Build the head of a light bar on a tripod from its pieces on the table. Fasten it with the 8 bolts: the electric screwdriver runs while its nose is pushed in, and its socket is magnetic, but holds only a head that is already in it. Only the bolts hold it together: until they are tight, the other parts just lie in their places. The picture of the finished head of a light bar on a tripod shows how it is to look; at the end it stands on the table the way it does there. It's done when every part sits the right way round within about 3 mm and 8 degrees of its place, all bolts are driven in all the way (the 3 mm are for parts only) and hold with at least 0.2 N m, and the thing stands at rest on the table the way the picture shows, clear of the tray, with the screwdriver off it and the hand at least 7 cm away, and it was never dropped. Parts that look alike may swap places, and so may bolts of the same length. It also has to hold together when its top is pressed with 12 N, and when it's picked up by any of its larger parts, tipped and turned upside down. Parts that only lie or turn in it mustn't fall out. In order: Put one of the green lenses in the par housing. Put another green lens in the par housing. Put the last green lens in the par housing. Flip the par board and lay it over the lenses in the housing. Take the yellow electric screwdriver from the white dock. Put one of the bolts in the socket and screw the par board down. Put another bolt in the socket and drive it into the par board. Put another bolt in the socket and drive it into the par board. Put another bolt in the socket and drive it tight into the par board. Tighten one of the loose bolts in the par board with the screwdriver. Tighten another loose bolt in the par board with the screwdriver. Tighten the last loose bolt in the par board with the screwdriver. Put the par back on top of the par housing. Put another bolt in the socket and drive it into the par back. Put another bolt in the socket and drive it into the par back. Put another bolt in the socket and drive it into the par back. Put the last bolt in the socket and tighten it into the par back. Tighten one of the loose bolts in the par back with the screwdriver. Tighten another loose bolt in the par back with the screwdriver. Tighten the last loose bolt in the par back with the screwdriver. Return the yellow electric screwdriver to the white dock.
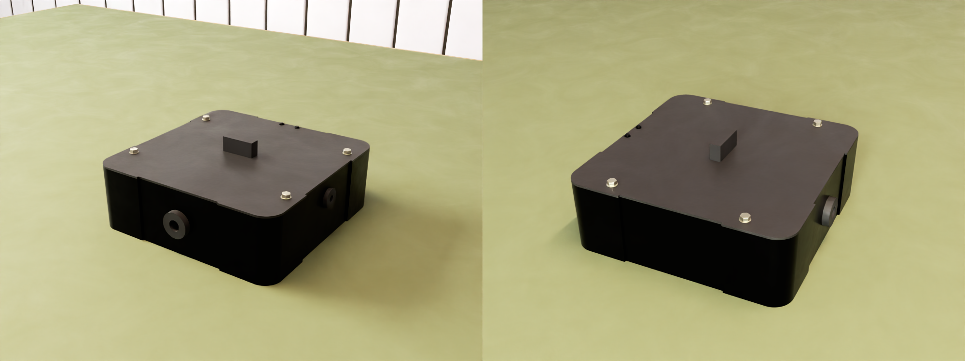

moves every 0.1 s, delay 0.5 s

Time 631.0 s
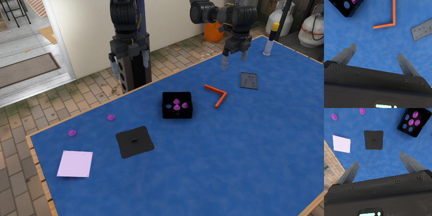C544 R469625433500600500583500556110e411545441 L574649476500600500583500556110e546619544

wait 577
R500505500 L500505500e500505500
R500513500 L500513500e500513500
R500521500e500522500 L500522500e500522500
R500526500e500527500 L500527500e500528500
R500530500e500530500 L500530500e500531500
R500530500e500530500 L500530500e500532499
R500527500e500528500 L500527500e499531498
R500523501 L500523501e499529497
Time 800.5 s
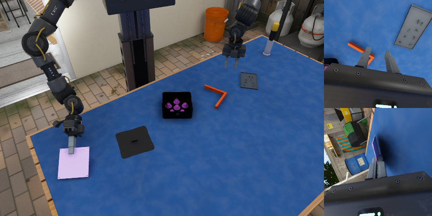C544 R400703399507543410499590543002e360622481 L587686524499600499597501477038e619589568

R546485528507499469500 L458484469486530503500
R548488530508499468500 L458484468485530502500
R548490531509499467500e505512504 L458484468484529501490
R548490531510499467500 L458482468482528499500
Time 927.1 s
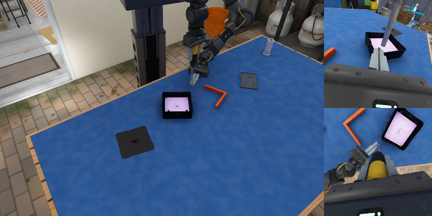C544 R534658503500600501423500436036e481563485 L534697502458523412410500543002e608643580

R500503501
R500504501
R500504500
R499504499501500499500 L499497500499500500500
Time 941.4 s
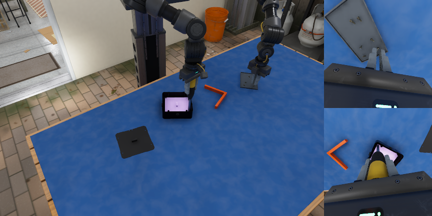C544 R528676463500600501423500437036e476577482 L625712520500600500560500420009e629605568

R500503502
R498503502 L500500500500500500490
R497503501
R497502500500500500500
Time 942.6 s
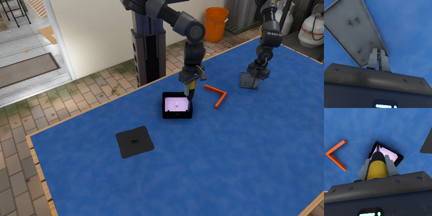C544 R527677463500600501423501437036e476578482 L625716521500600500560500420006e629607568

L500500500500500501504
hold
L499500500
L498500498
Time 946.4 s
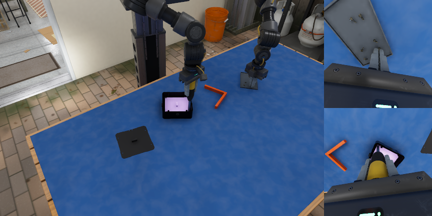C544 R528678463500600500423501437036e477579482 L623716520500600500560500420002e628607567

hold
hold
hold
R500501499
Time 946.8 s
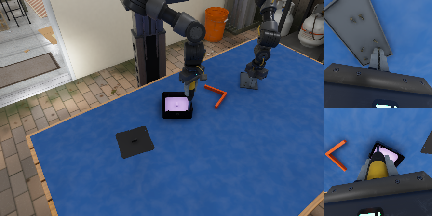C544 R528678463500600500423501437036e476579482 L623716520500600500560500420002e628607567

R500499499
hold
hold
hold
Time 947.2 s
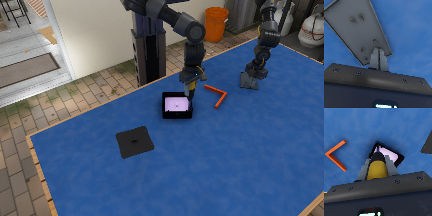C544 R528678463500600500423501437036e476579482 L623716520500600500560500420002e628607567

hold
hold
R500499499 L500501499
R500496499 L500496499
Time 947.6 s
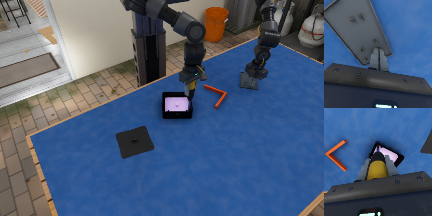C544 R528678463500600500423501437036e476578482 L623716520500600500560500420002e628607567

R500492499 L500491499
R500492500 L500487500
L500487502
L500492501
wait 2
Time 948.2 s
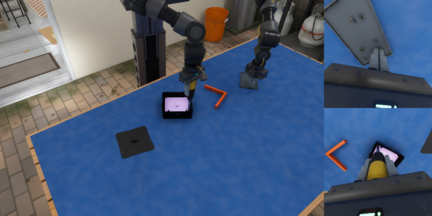C544 R528678463500600501423500437036e476578482 L623715520500600500560500420002e629606567

hold
hold
hold
hold
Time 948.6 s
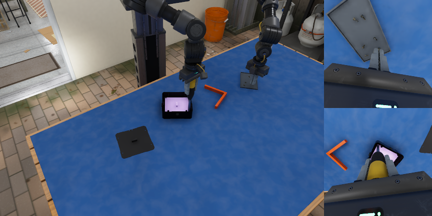C544 R528676463500600500423500437036e476577481 L623711520500600500560500420002e630604568

hold
hold
R500493500 L499499500499501500500
R499476501e497479498 L495498499498503501500
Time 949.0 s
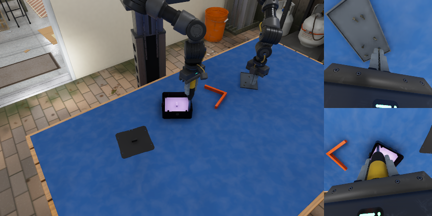C544 R528676463500600500423500437036e476577481 L623711520500600500560500420002e630604568

R499462501 L491496499496507501500
R499466502 L485493497494512502500
R500479507 L479491496491518502500
R502482515 L472487493488524503500
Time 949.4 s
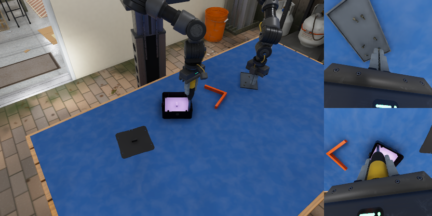C544 R528676463500600500423500437036e476577481 L623711520500600500560500420002e630604568

R504483526 L467486493486528503500
R505488538 L463487493483530502500
R505493546 L462489493482531500500
R506496550500500500500 L462492493481531498500
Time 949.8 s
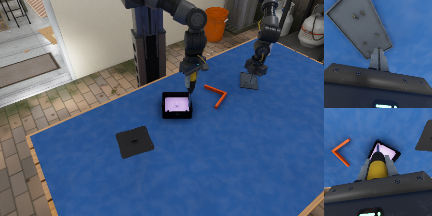C544 R527664464500600500423500437036e474567480 L618709519498600494549496413002e632602572

R507497550e511497508 L462495491480530497500
R506498548 L463497490479529495500
R506498544 L462498491479528493500e499513507
R505497533 L463497491478527492500
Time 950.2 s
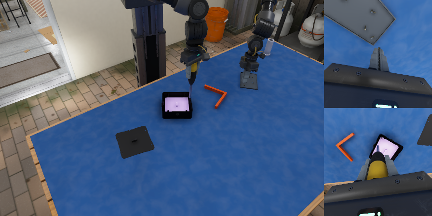C544 R530659478500600500423500437036e474563480 L603704516488596473506474404002e635601579

R502499521 L462498492477527491500
R501499509 L462497492477526489500
R500499502 L462497492476524488500
L463498492475522487500
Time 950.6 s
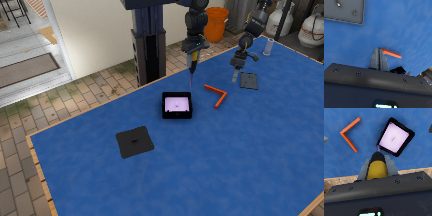C544 R532658498500600499423500437036e479562484 L587702512479586454465449421002e635605583

L463498493475521486500e486526497
L463498493474520484500
L463498492474518483500
L462498491473517482500
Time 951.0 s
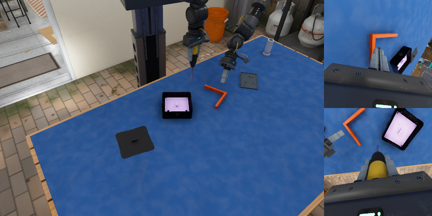C544 R533658503500600500423500437036e481563485 L573701509471574439436438454002e632613585

L462497492473516481500
L463495494473514481500
L466494496475511482500
L471496497479508484500e476522492
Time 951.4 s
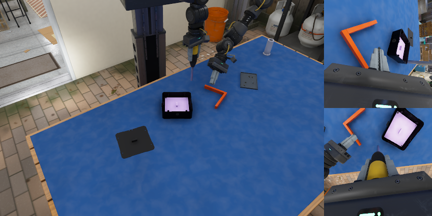C544 R533658503500600500423500437036e481563485 L556700505464554424415448503002e626625583

L478497497483505487500
L485498498488504491500
L491499499493502495500
L496499500
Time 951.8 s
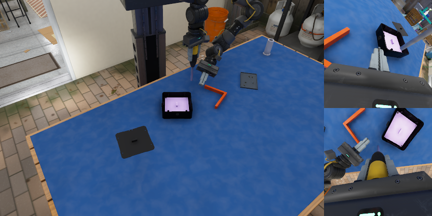C544 R533658503500600500423500437036e481563485 L543698503460536416409475533002e615637581

L498499500
hold
hold
hold
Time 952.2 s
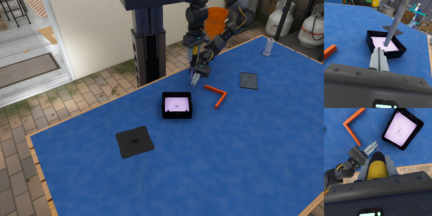C544 R533658503500600500423500437036e481563485 L535697502458524412410498543002e609642579

hold
hold
hold
hold
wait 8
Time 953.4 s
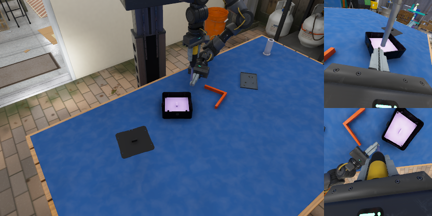C544 R533658503500600500423500437036e481563485 L534697502458523412410500543002e608643579

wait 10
R501500499
R502501498
R503503497
R503504497499500501500
R501504499
R500504500
R500504500
R499504500
R499504500
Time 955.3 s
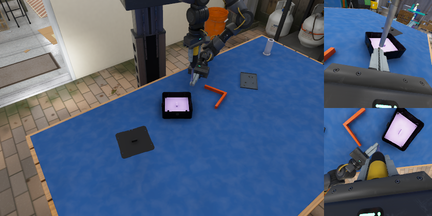C544 R534659502500600499423499437036e482564486 L534697502458523412410500543002e608643579

R499504500500500499500
R497504496503500498500
R495504492507500496500
R494504489510500495500
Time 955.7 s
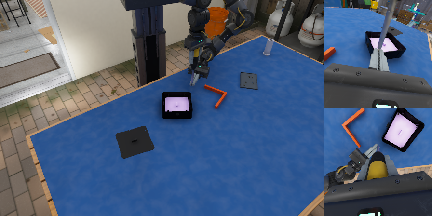C544 R534661502499600500423499437036e482565486 L534697502458524412410500543002e608643579

R494504489510500495500
R494504490510500495500
R495504491509500495500
R497503495506500497500
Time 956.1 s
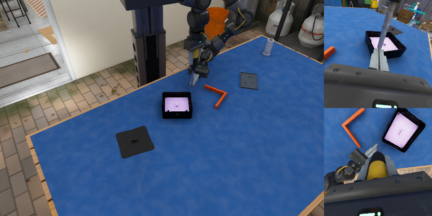C544 R534662500502600504423504437036e479567483 L534698502458524412410500543001e608642579

hold
R500499500
R500497500
R500497500
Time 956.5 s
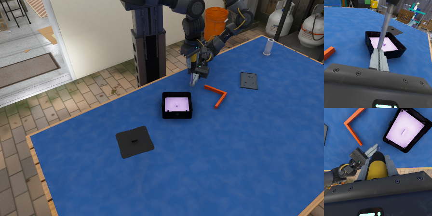C544 R531663495509598519424519438036e468570477 L534697502458524412410500543002e608642579

hold
hold
hold
hold
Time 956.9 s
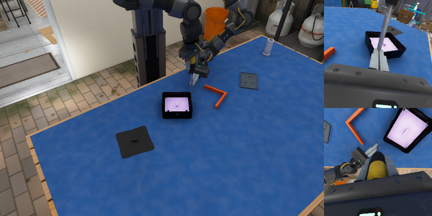C544 R531663495510597521424521439036e467571477 L534697502458524412410500543001e608642579

hold
hold
hold
hold
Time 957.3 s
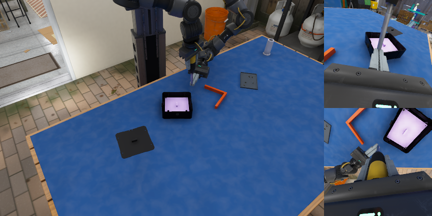C544 R531662495510597521424521439036e467570477 L534697502458523412410500543001e608642579

hold
hold
hold
hold
L500500500500500500515
L500500500500500500509
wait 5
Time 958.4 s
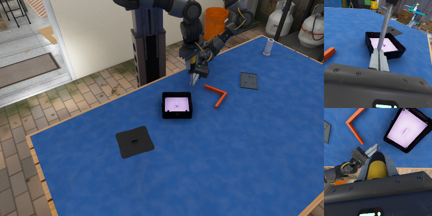C544 R531662495510597521424521439036e467570477 L534697502458523412410500543016e608643579

R499497500 L500499503
R499495500 L501498505
R499492499 L504497510
R499491499 L507496514
R497492497496500502500 L511497517504499504500
R496496496492500504500 L514498517508498508500
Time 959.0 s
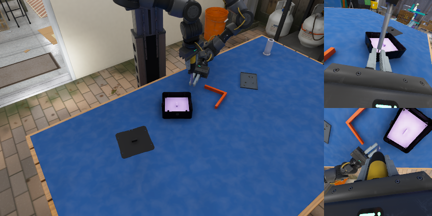C544 R531662495510597521424521439036e467570477 L534697502458523412410500543010e608642579

R496504496488500505500 L519501515513495513500
R496513496487500505500 L523503513518492518500
R497520497490500504500e518504510 L525504512522490521500e521480509
R496524498493500503500 L525504511523488523500
